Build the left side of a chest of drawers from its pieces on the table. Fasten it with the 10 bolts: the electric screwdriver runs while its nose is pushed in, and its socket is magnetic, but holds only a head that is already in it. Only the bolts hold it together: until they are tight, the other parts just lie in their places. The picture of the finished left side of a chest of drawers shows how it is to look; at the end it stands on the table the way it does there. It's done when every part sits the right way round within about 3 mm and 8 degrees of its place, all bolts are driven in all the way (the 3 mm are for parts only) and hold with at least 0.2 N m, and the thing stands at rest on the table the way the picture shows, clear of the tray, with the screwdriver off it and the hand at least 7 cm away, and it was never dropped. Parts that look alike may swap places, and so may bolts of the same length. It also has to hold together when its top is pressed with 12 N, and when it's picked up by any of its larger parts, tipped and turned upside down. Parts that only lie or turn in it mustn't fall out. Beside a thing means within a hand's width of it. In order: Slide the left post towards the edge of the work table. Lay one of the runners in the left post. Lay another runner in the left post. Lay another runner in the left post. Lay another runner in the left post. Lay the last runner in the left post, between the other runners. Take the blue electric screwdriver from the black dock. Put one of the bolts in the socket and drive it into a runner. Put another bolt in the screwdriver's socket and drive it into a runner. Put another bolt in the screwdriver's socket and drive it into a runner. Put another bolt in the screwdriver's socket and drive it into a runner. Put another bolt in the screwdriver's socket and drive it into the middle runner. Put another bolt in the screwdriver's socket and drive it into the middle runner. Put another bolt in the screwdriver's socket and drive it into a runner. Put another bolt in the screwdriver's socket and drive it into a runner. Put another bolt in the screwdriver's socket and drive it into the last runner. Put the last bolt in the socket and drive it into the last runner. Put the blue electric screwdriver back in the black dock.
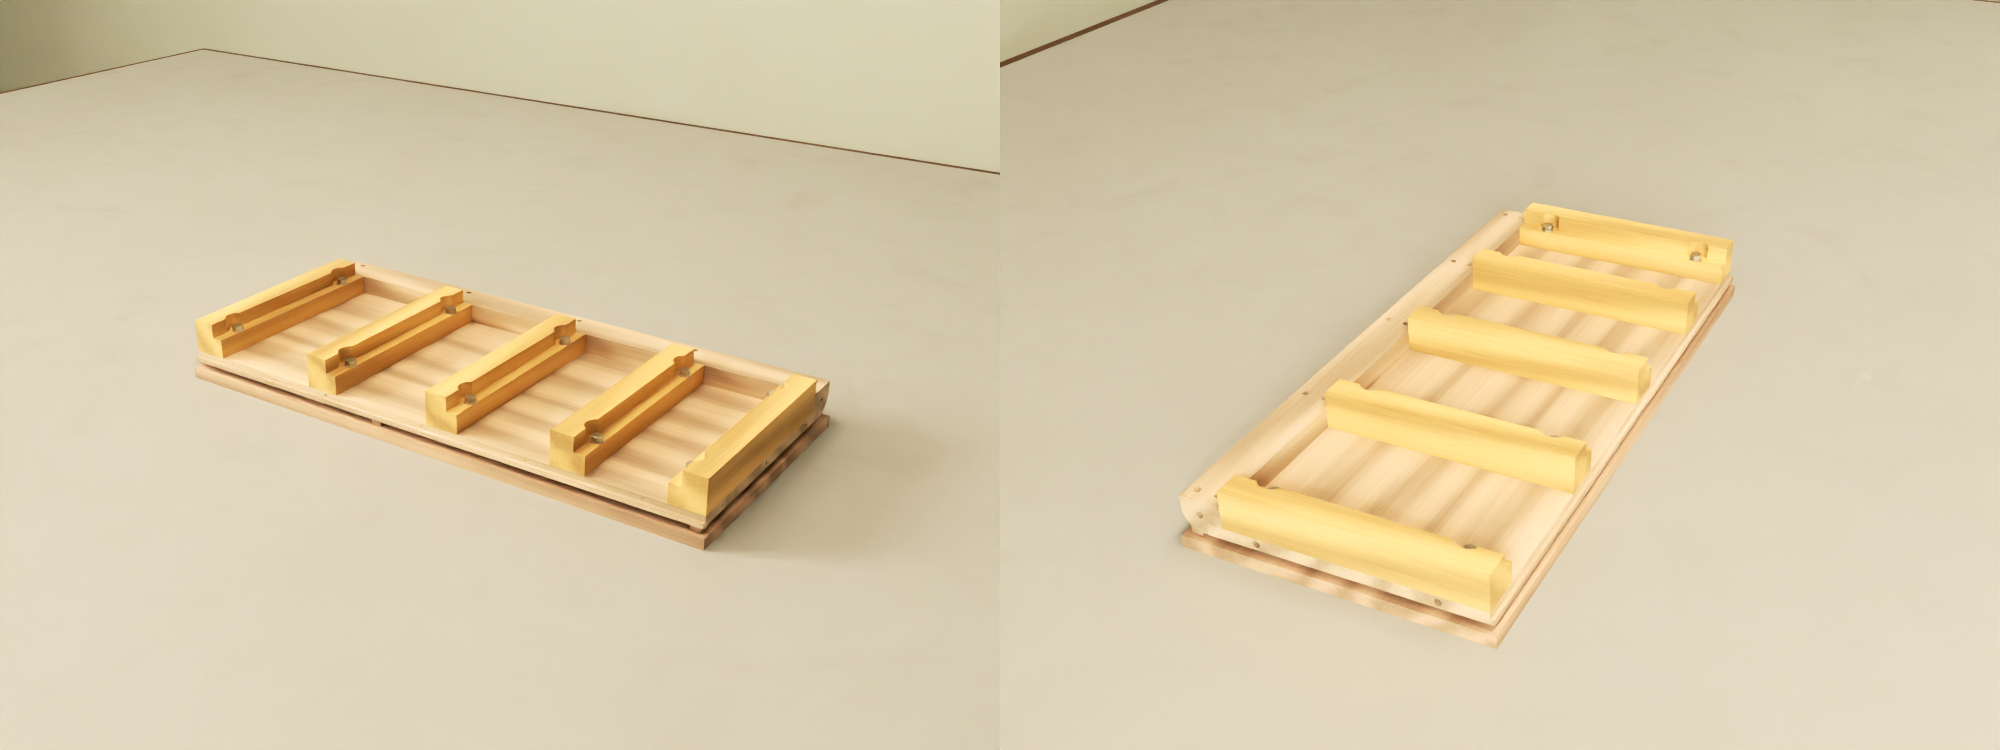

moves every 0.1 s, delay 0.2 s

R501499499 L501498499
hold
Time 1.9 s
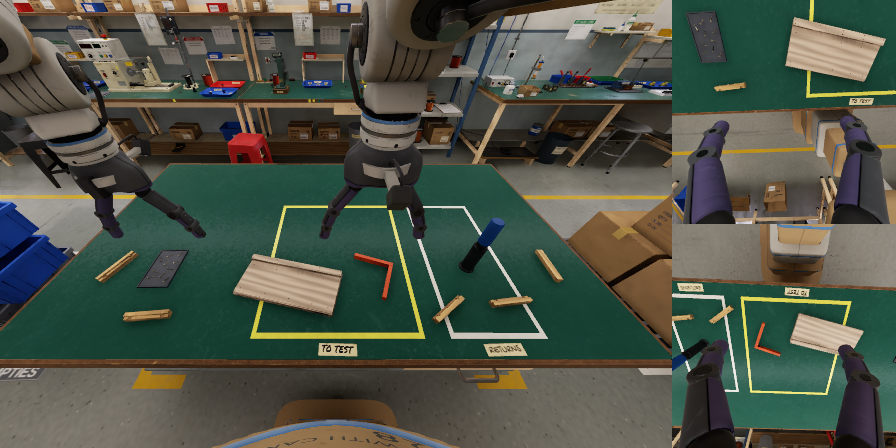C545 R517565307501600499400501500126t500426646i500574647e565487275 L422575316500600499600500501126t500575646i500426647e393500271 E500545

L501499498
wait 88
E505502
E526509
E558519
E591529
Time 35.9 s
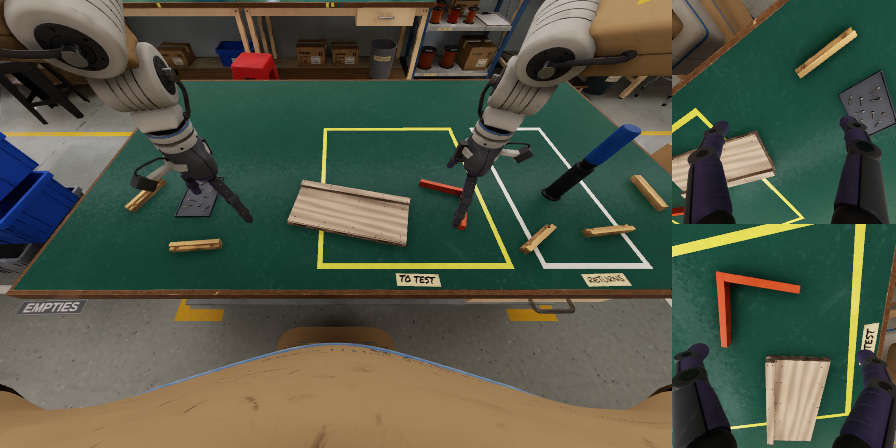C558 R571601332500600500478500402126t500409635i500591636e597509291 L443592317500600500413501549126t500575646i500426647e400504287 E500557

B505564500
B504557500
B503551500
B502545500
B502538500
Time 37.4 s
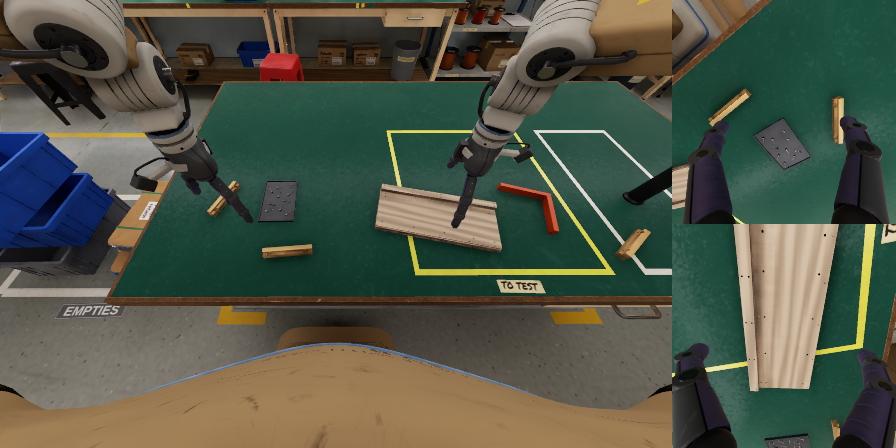C558 R571601332500600500478500402126t500409635i500591636e601509291 L443592317500600500413501549126t500575646i500426647e403504287 E500557

hold
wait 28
R499502499
R498506499501500500500
R498515499503500499500
R498525499504500499500e502520507
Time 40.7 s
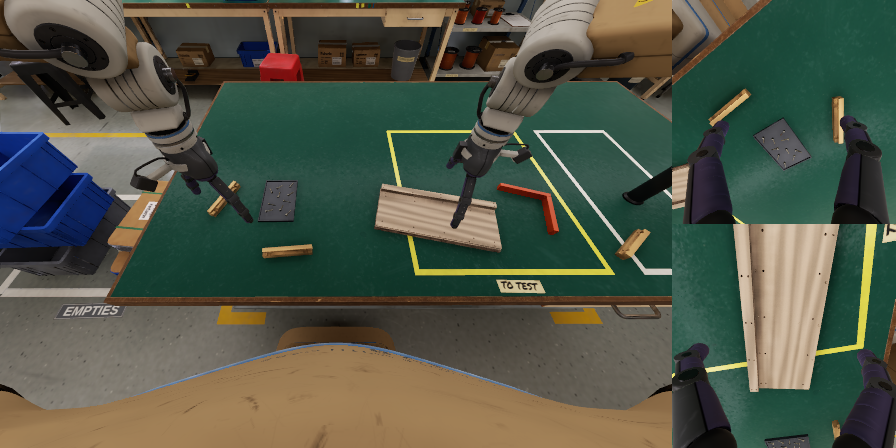C558 R570602333500600500479500402126t500409635i500591636e601510291 L443592317500600500413501549126t500575646i500426647e403504287 E500557

R498530499504500499500
R498532499504500499500
R498529499
R499523498
R500515498501500500500
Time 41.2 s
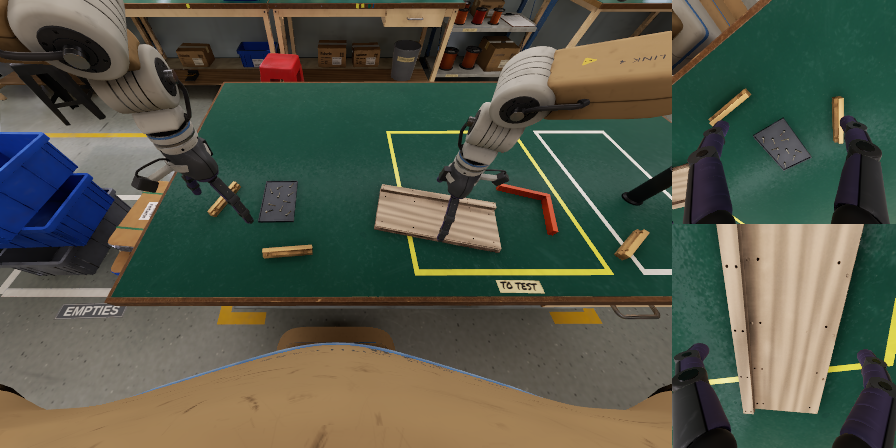C558 R569619333502600506479506403126t500409635i500591636e601521295 L443593317500600500413501549126t500575646i500426647e403504287 E500557

R500509498
R500503499
R500501499
hold
Rt500502501i500497502
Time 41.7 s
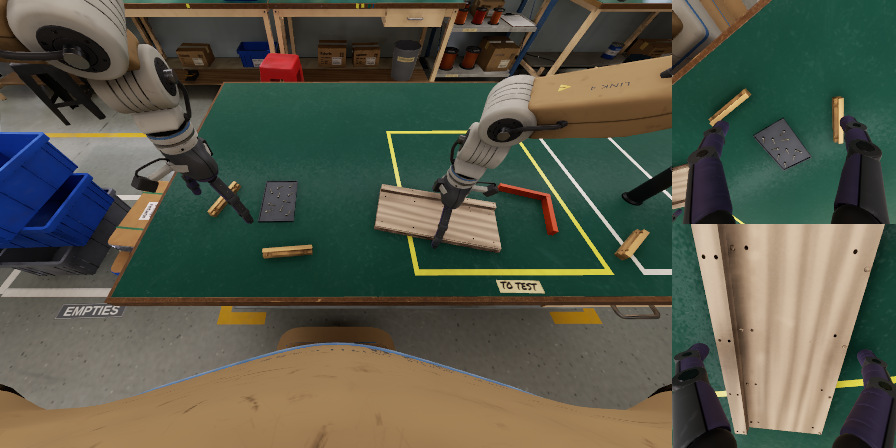C558 R569624333502600507479507403126t500409635i500591636e601525295 L443593317500600500413501549126t500575646i500426647e403504287 E500557

Rt500505504i500494504
Ri500494505
Rt500504503i500494504
Rt500503501i500495502
Rt500509504i500487505
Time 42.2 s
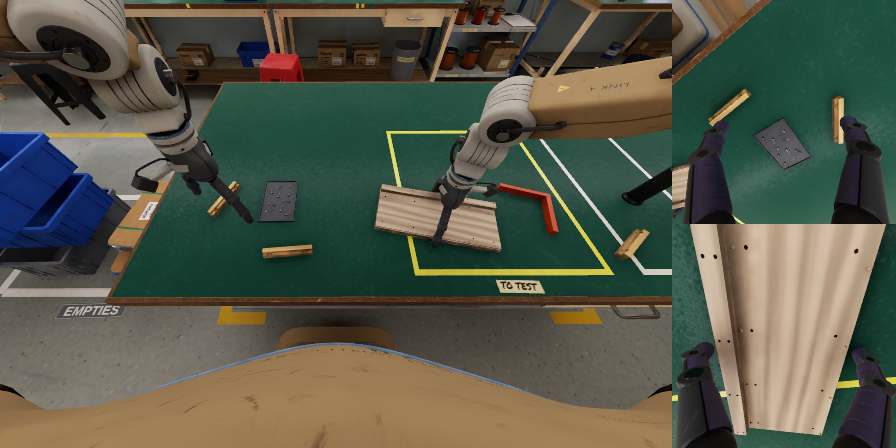C558 R569624333502600507479507403126t500414639i500585640e601525295 L443593317500600500413501549126t500575646i500426647e403504287 E500557

Rt500500501i500499501
Rt500508506i500492505
Rt500508504i500505498
Rt500512504
R500498498t500503501i500492503
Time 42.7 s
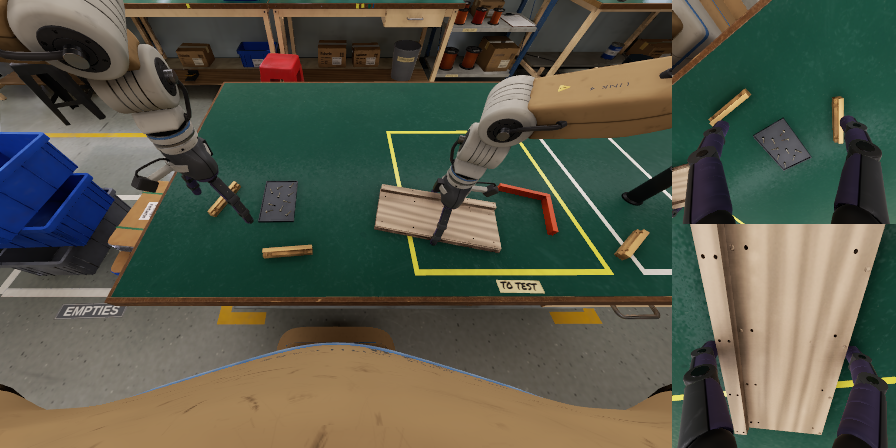C558 R569624333502600507479507403126t500421644i500579644e601524295 L443593317500600500413501549126t500575646i500426647e403504287 E500557

Rt500509503i500479508
Rt500516505i500467509
Rt500519505
Rt500520506i500469508
Rt500520506
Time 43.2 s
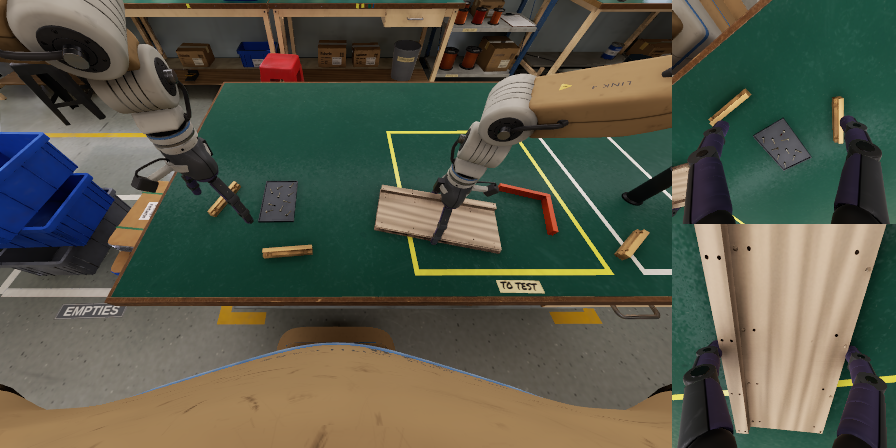C558 R569624333502600506479506403126t500424645i500578644e601524295 L443593317500600500413501549126t500575646i500426647e403504287 E500557

Rt500519506
Rt500520506i500470508
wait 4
R501500497
R501500495501499500500i500470508
R503500490501498500500
R505500485501497500500i500471508
R508500481501495500500
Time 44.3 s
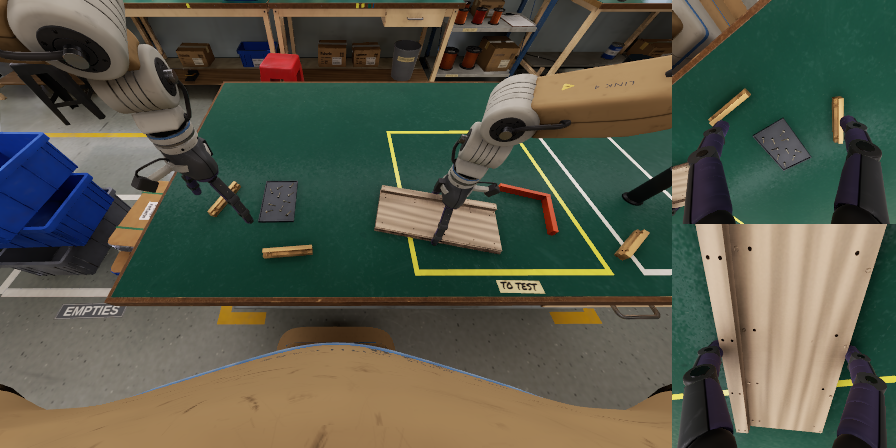C558 R570623331501600506480507402126t500424645i500578644e602524294 L443593317500600500413501549126t500575646i500426647e403504287 E500557

R510500477500494500500
R510501474500493499500t500521506
R511501471500492499500e521507489
R512501469500492500500
R512501468500492500500t500520506i500472508
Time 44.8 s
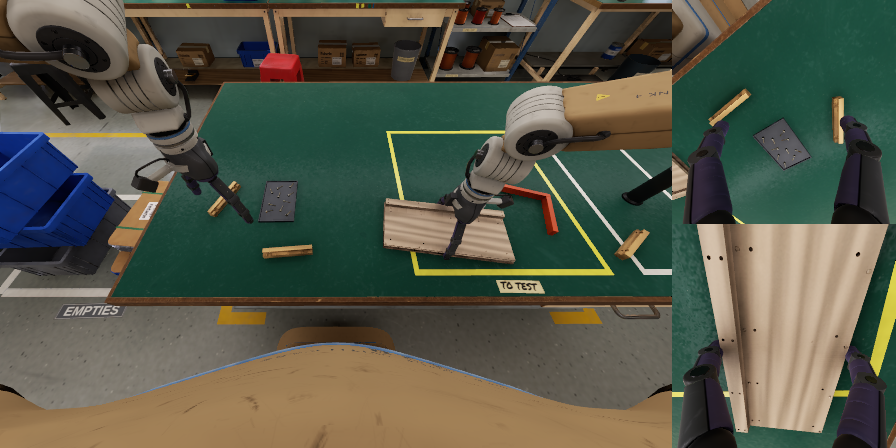C558 R574623320501600507491507401126t500424645i500578644e612524290 L443593317501600500413501549126t500575646i500426647e403504287 E500557

R511502469501492499500
R510502471500492500500e517507488
R508502477500494500500t500521506e515511489
R507502482501495500500t500522506
R507501486500496499500t500521506i500473507
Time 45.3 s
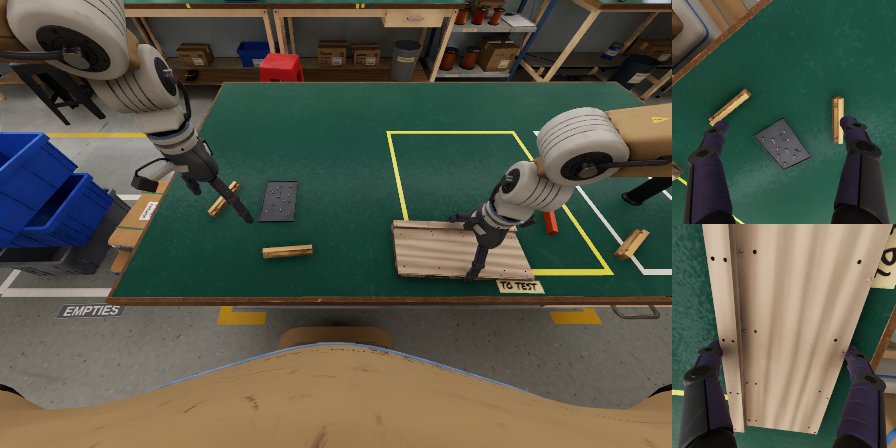C558 R579623307499600507503507400126t500424645i500578644e622526283 L443592317501600500413501549126t500575646i500426647e403504287 E500557

R505501489500497499500t500522506
R503501493
hold
Ri500474507
hold
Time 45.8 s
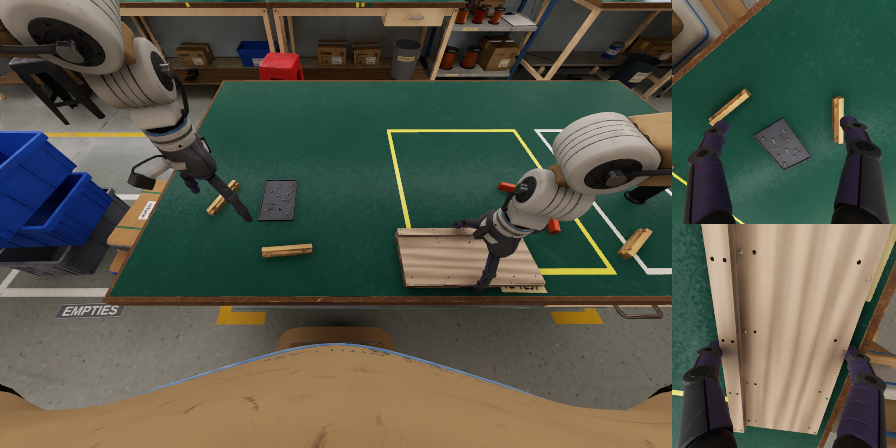C558 R580622303500600506506506400126t500424645i500578644e624525280 L443591317500600500413501549126t500575646i500426647e403503286 E500557

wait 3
R501502497t500514505i500484506
Rt500503501i500496501
R502501497t500499499i500501499
R501500497t500497499i500503498
R500497498t500499500i500502499
R500495499t500499499i500504498
R500491499499500500500t500490493i500509494
R499482500496500500500t500489491
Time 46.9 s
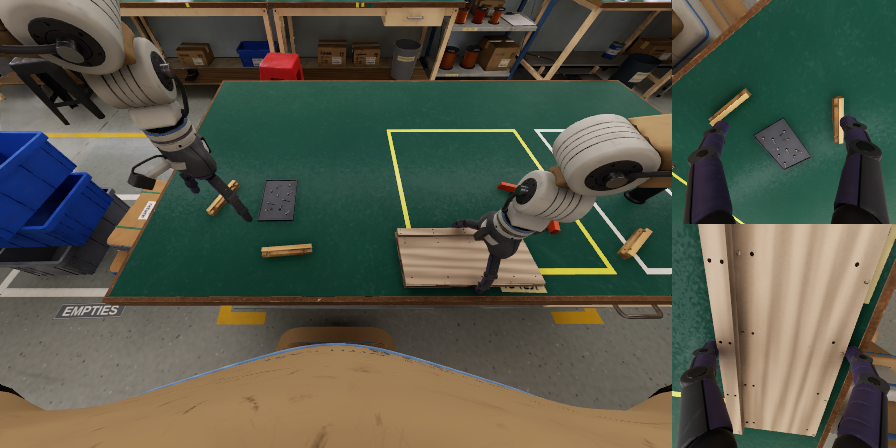C558 R581622302500600507507507400126t500419643i500580643e624525280 L443591317500600500413501549126t500575646i500426647e403503286 E500557

R498474500494500500500t500493495i500505497
R499469499t500497498i500504497
R500468498
R500472499499500500500
R500478500
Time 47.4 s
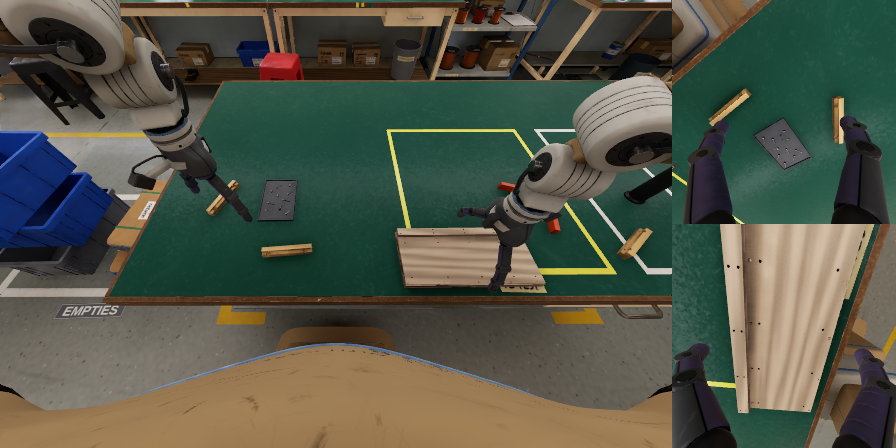C558 R581610302500600501507501400126t500409635i500589637e624518278 L443591317500600500413501549126t500575646i500426647e403503286 E500557

R499485500t500501500
R499492500
hold
R500498499
hold
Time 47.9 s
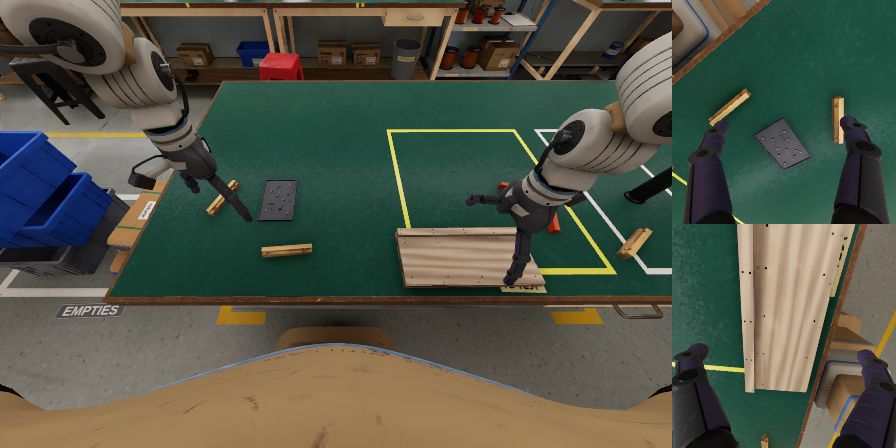C558 R581602303500600500507500400126t500409635i500590636e624514276 L443591317500600500413501549126t500575646i500426647e403503287 E500557

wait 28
Rt500501501i500499501
Rt500505504i500494504
Rt500511508i500489508
Rt500514509i500486509
Rt500511507i500488508
Ri500493504
hold
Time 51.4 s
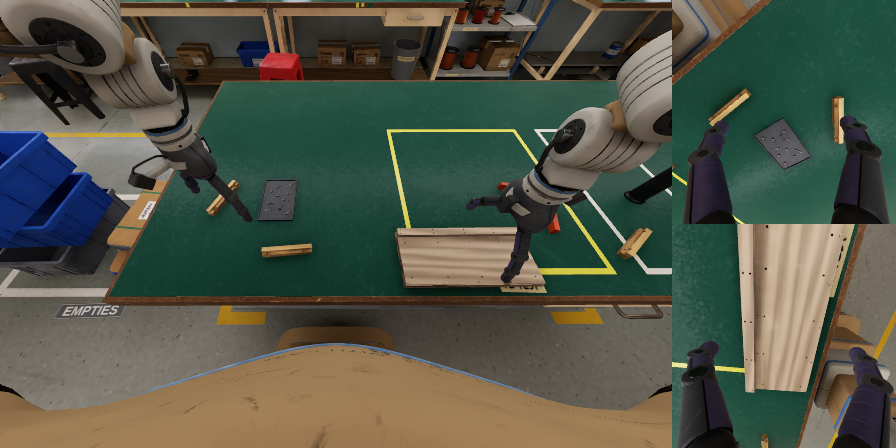C558 R581602303500600500507500400126t500422644i500579644e624514276 L443591317500600500413501549126t500575646i500426647e403503286 E500557

hold
Ri500499500
hold
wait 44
R497497501500504499500 L503500497500498500500
R495495503500509499500e492493505 L508502495500495500500
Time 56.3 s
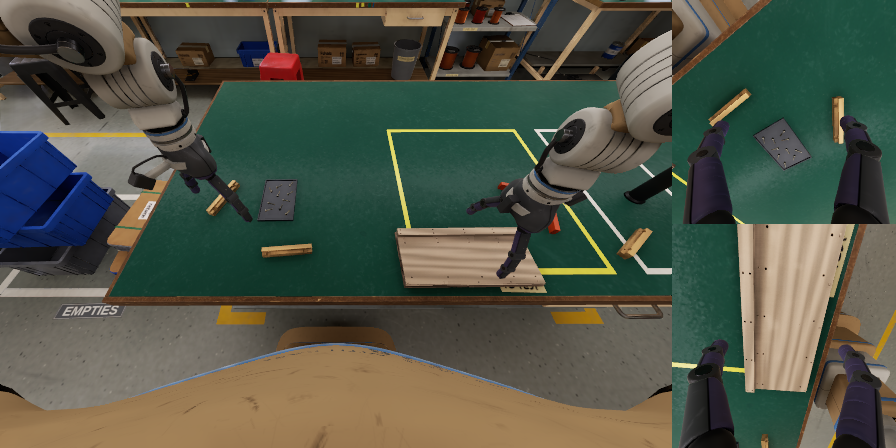C558 R581602303500600500507500400126t500425646i500574646e624514276 L443591317500600500413501549126t500575646i500426647e403503286 E500557

R491493507500515500500e487487506 L515505492500491500500
R487490510500522500500 L523508489500487500500
R482488514500531500500 L530510485501483500500
R479488517500536500500e478492514 L535511482501480500500
R478486519500539500500 L537512482500478499500
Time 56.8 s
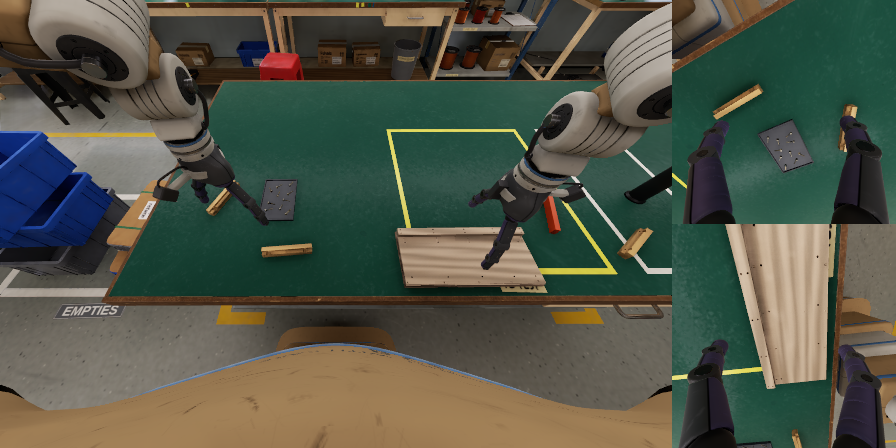C558 R575598308501600500472500404126t500425646i500574646e617509280 L453595313500600500405500531126t500575646i500426647e409505290 E500557

R478485518501539500500e474487512 L536512483500478499500
R480487515501533500500 L531510485500481499500
R484489512500526500500 L525507487501485499500
R489493508500518500500 L517505491500489499500
R493495504501512500500 L510504494500493500500
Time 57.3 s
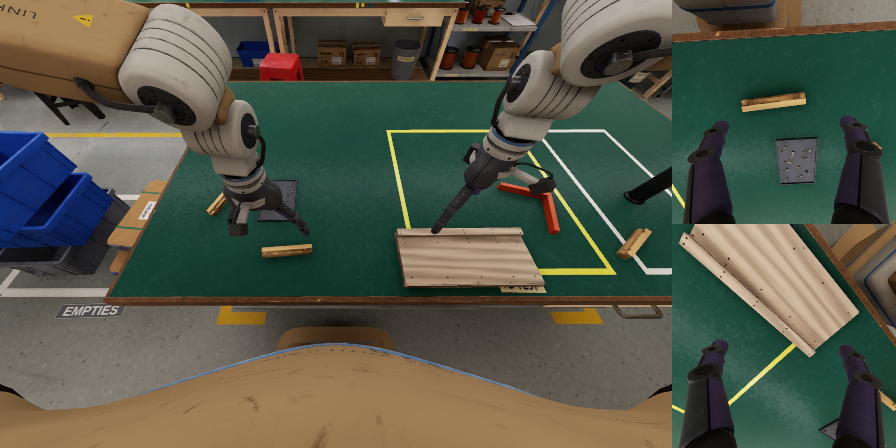C558 R565592317501600499420500440126t500425646i500574646e605505286 L472602305500600501400500495126t500575646i500426647e423511296 E500557

R497497501 L504501497
R499498500500501500500
hold
hold
hold
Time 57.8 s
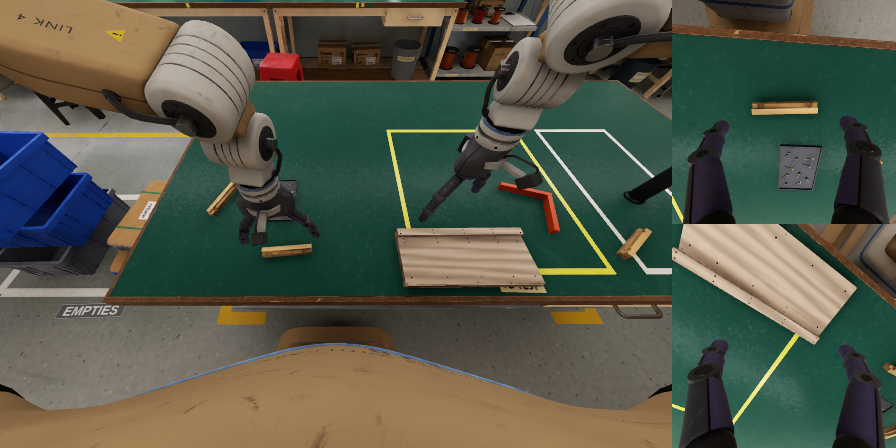C558 R563591319501600499414500449126t500425646i500574646e603505287 L474603304500600501401500489126t500575646i500426647e426512297 E500557

L500499499
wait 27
L499501500
L499505501
L499510502
L498515503
L498520503500501500500
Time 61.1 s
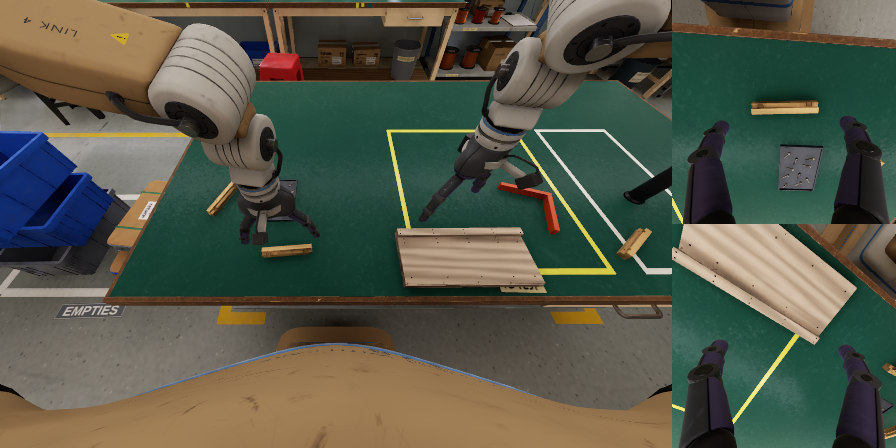C558 R563591319501600499414500449126t500425646i500574646e603505287 L475605304500600501401500489126t500575646i500426647e426514298 E500557

L498523502e503514504
Re498498499 L499523501
L499522501
L500517500
L499513499
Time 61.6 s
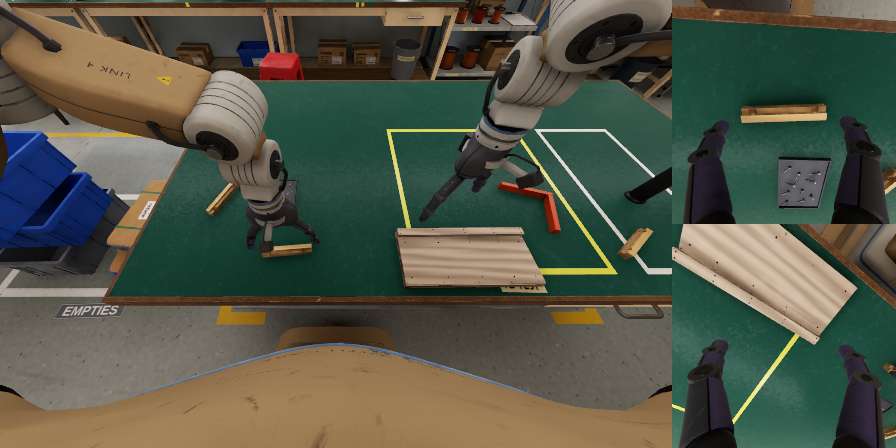C558 R563590319501600499414500449126t500425646i500574646e603503287 L474616306500600500401500490126t500575646i500426647e428521300 E500557

L500508499
L500504499
hold
L499500499
Lt500496500i500505500
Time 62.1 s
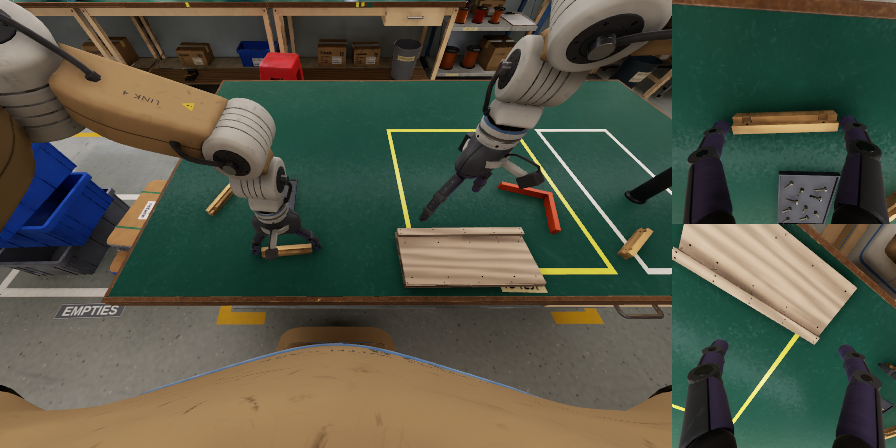C558 R563590319501600499414500449126t500425646i500574646e603503287 L474622306500600500401500490126t500575646i500426647e428524300 E500557

Lt500488500i500512500
Lt500488500i500512500
Lt500497501i500502501
Lt500495503i500511504
Lt500488504i500523505
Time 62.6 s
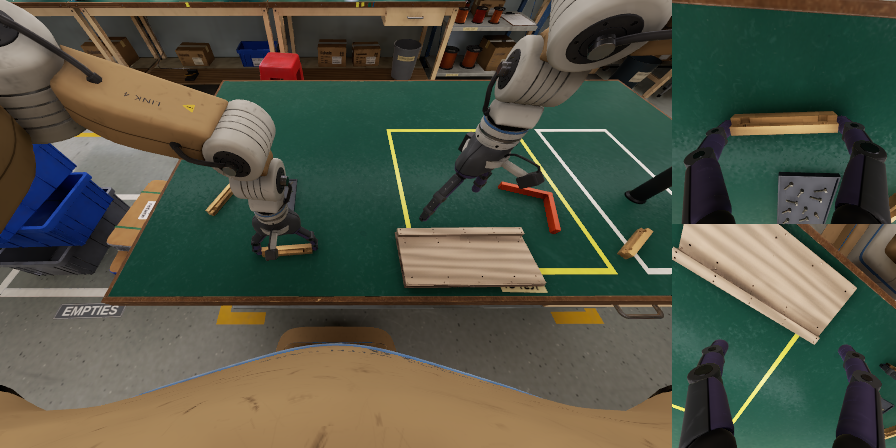C558 R563590319501600499414500449126t500425646i500574646e603503287 L474622306500600500401500490116t500566646i500434646e428525300 E500557

Lt500484503i500528504
hold
Lt500482502i500527502
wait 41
Rt500501500i500499500
R498498499500501501500 L500496499
R496498499500501502500i500498500 L500492499
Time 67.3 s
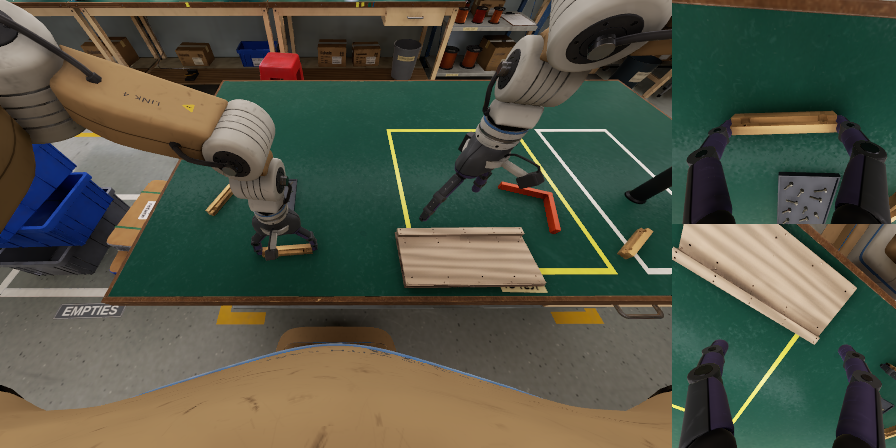C558 R563590319501600499414500449126t500426646i500573646e603503287 L474622306500600500401500490113t500565647i500436648e428525300 E500557

R492497500500503504500t500502500i500496501 L500488499500499499500
R487495500500504506500t500506502i500491503 L501484500499497498500
R482494501500506509500t500509503i500487504 L504480503498494496500
R477494502500507511500t500509502i500486503 L506477505498490494500
R474493503499508512500t500504501i500492502 L509477507497484491500
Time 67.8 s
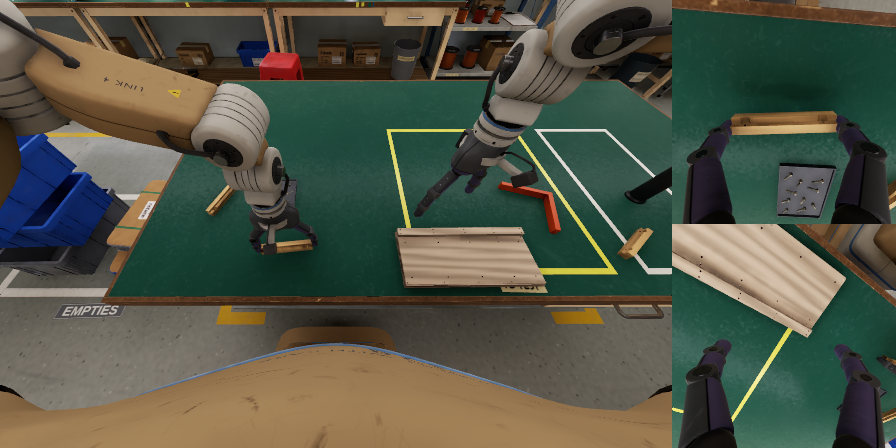C558 R557589319491600499411492455116t500432648i500565649e605505287 L475616307503600499401503485113t500565647i500436648e426521300 E500557

R473491502499508513500t500503500i500494500 L512479508495480489500
R474491502498508513500i500498499 L514482509493478488500
R474492502498508514500t500504499i500496499 L515483510492476487500e483505498
R474493503497508514500t500504499i500497499 L515484510491475486500
R473492504497508513500t500506499i500494499 L516485510491475486500
